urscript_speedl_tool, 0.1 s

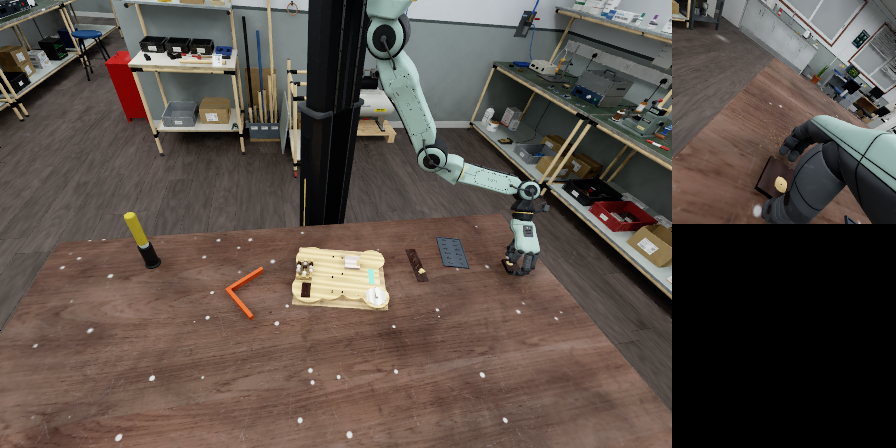R 729 803 721, 0 100 -2, -1 -2 -100, 72, tips 20 10 149, 30 102 150, 8 102 150, -14 48 80. Base. Camera 1592, 6 68 73, 100 -9 0

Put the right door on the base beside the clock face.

speedl(in_tool([-0.006, 0.004, 0.030, 0.00, 0.00, 0.00]), a=5)
rq_move(95)
set_thumb([0.000, 0.000, 0.000])
set_index([0.000, 0.000, 0.000])
set_middle([0.000, 0.000, 0.000])
set_ring([0.000, 0.000, 0.000])
set_base([0.000, 0.000, 0.00])
